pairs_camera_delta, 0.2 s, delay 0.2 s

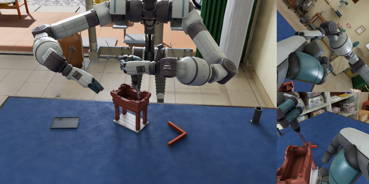R -198 -23 1445, 52 41 75, 61 44 -66, 3, tips 25 42 133, 27 75 135, 9 55 93. L -74 -153 1441, -51 -29 81, 84 -36 40, 0, tips 47 -80 126, 30 -52 80, 7 -50 80. Base. Camera 1803, 0 -83 -55

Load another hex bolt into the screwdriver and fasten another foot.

R: position x=+0 y=+0 z=+0 grip=-1 thumb thumb_x=+0 thumb_y=+1 thumb_z=+0 index index_x=+0 index_y=+0 index_z=+0 middle middle_x=-1 middle_y=+0 middle_z=+0 | L: position x=-2 y=+0 z=+2 rotation rx=-0.4 ry=+0.1 rz=-0.2 thumb thumb_x=-4 thumb_y=-8 thumb_z=-6 index index_x=+2 index_y=-5 index_z=-10 middle middle_x=+0 middle_y=-2 middle_z=-5 | base forward=+0 left=+0 turn_left=+0.0
